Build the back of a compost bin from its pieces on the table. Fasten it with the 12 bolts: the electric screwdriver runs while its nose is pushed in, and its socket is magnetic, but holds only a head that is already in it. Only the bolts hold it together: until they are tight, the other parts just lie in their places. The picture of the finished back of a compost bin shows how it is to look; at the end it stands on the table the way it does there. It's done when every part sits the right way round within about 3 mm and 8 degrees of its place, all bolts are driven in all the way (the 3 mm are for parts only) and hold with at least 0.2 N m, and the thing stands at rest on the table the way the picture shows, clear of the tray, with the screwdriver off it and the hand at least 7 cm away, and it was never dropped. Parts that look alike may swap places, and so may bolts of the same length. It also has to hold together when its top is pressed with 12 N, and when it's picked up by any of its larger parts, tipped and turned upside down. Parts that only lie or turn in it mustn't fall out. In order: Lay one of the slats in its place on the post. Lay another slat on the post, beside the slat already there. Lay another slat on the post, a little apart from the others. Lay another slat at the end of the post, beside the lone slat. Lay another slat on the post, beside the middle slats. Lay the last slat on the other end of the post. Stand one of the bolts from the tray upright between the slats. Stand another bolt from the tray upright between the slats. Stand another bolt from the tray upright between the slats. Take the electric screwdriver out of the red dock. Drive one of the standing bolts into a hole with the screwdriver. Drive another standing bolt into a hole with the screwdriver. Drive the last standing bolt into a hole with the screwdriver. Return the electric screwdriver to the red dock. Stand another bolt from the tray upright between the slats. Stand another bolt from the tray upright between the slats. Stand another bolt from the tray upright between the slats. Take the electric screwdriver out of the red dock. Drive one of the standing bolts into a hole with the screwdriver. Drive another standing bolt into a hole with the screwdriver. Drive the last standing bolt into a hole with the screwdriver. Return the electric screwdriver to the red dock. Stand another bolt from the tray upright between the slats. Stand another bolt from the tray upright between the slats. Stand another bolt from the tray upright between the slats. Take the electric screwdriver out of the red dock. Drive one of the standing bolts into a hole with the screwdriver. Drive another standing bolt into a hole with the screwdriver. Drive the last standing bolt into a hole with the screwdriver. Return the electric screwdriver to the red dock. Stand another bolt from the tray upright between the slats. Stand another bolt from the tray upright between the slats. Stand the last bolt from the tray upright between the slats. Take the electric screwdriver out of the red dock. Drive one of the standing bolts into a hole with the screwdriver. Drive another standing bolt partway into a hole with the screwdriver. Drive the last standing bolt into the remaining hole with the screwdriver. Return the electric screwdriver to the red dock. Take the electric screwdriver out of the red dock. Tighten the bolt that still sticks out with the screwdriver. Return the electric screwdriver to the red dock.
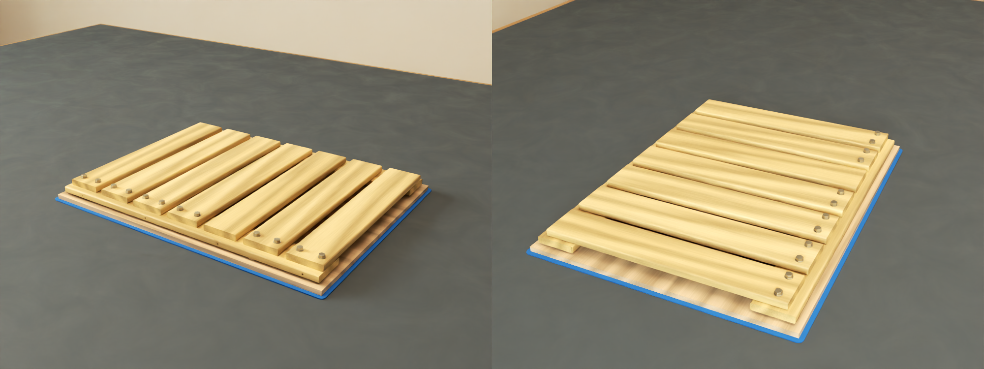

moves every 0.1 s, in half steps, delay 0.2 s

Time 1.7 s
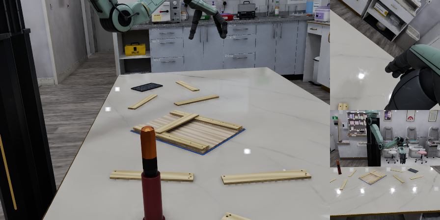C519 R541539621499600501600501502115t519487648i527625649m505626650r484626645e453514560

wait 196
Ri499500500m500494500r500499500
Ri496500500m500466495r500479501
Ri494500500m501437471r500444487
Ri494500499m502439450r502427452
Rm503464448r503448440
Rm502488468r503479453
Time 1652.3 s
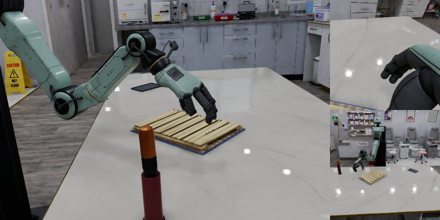C519 R518578478530593520557499418071t520511649i531600650m508603650r487549580e416577515

R471460422492512513500t500502500i500497500m500496500
R472458423492512513500t500502500
R472456423494512512500t500513499i499492499m500493499r500500497
R471456422494512512500t501524496i499488498m500488497r500500496
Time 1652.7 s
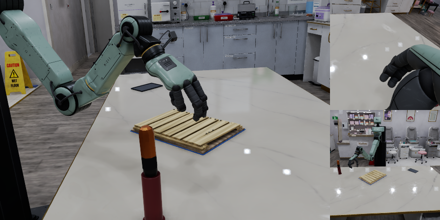C519 R511569460523597513550500413058t520517649i531594650m508595650r487549580e421570506

R471454422494512512500t500498500i500501500m500501500r500500501
R472452423494512512500
R472452423494512512500t499485502
R470452425496512511500i500503500
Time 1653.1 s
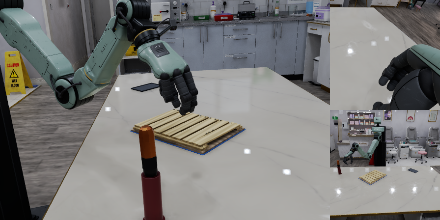C519 R504559442515599508541501409041t520529648i530588650m508589649r487549578e426560496

R470454425496512511500
R471456422494512512500
R471462422496510511500
R469472420496508508500
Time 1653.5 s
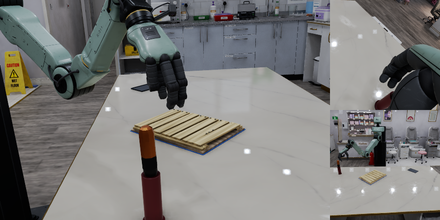C519 R497549424507600504533501406056t519519649i531594650m508594650r487549580e429549486

R471488422498506504500
R473498428
R479504446497500500500
R487504467
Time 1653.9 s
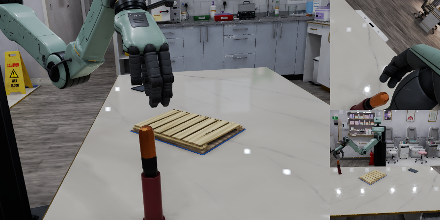C519 R490544407501600503527502404056t519519649i531594650m508594650r487549580e427541477

R495502486
R498500497
hold
hold
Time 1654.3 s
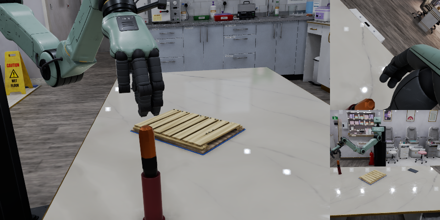C519 R488545400501600502528501404056t519519649i531594650m508594650r487549580e426540475

hold
R501500502
hold
hold
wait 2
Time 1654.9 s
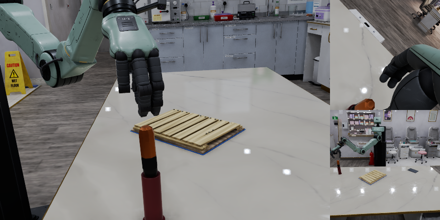C519 R488545400501600501528501404056t519519649i531594650m508594650r487549580e426541475

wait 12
R498510501499506498500
R498526504498512497500
R499538506496514498500
R500542503496512498500
R500540503498510497500
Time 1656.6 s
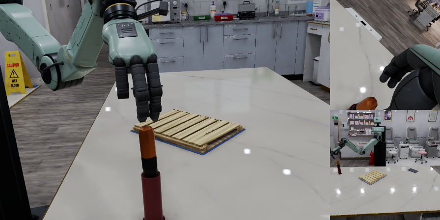C519 R487550401503600499521499402056t519519649i531594650m508594650r487549580e425545477

R500538503499506498500
R501536502
R501536502500502500500
R502536499
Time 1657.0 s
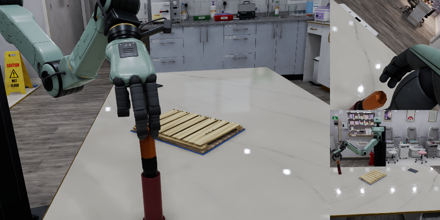C519 R487559401504600498516497401056t519519649i531594650m508594650r487549580e423550480

R502536499
R500536500
R500534500
R500532500
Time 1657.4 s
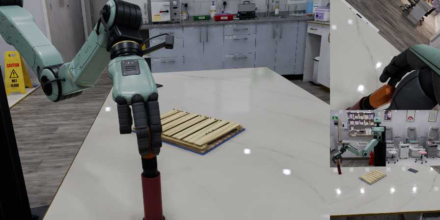C519 R488567401504600498515498401056t519519649i531594650m508594650r487549580e422554482

R500530497
R500520497
R500510500
R501502502
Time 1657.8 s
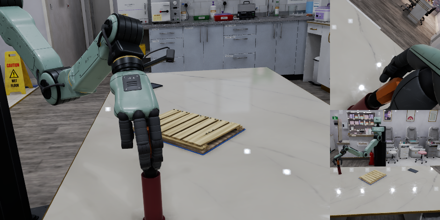C519 R488573400504600498515498401056t519519649i531594650m508594650r487549580e420556483

hold
hold
R501500502
hold
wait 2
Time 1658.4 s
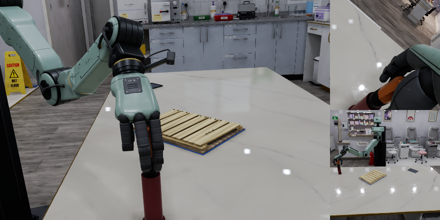C519 R488573401504600498515497401056t519519649i531594650m508594650r487549580e420556484

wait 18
Rt500502500i500499500
Rt500506500i500496500m500496500
Rt500506500i500495500
Rt500505500i500495500m500496500
Rt500504500i500495500m500496500
Rt500504500i500495500m500496500
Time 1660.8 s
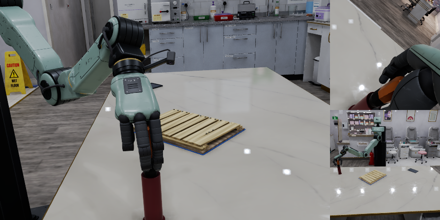C519 R488573401504600498515497401046t520524649i531589650m508590649r487549580e420556484

Rt500504500i500495500m500496500
Rt500504500i500495500m500496500
Rt500505500i500495500m500496500
Rt500505500i500495500m500496500
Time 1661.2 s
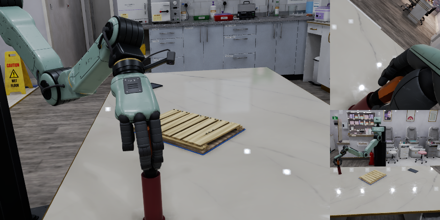C519 R488573401504600498515497401036t520529649i531583650m508585649r487549580e420556484

Rt500505500i500495500m500496500
Rt500505500i500495500m500496500
Rt500505500i500495500m500496500
Rt499500500i500499500m500496501
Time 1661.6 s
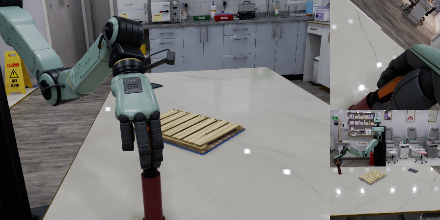C519 R488573401504600498515497401026t520534649i531577650m508580649r487549580e420556484

Rt500503499i500498499m500499500
Rt501519494i499491497m500493497r500500498
Rt503534487i498483494m499487493r500500496
Rt505541482i497479492m499482491
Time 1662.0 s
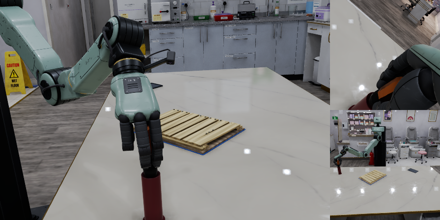C519 R488573401504600498515497401023t520535649i531576650m508578650r487549580e420556484

Rr500500496
Rr500500497
Rr500500497
Rm499481492r500500497
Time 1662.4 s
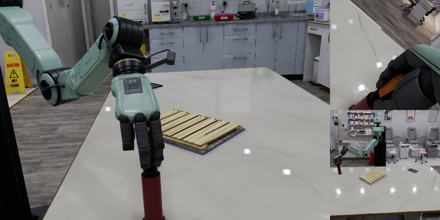C519 R488574401504600498515498401020t520538648i532575650m508578649r487549575e420556484

Rr500501497
Rr500501497
Rt504538484r500501497
Rr500501497
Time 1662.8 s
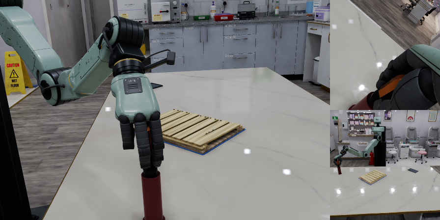C519 R488574401504600498515498401019t520538648i532575650m507578649r487550571e420556484

hold
Rr500501498
hold
hold
hold
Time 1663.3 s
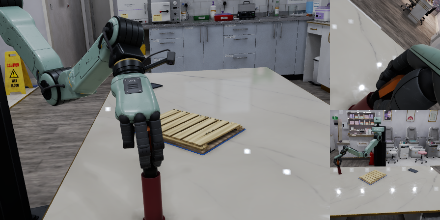C519 R488574401504600498515498401019t520538648i531575650m507578649r487551567e420556484

hold
Ri496479492
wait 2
Rt505538483
R500490500
R500470500
R500450500m500481491
R501436502
R501432502
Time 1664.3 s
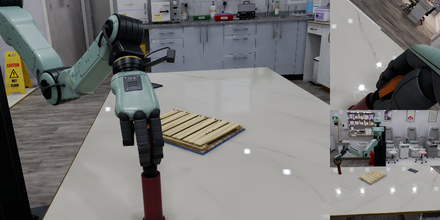C519 R488570401504600498515497401019t520538648i531575650m507578649r487551567e421554482

R498432501
R498434501
R500434500
R500438500
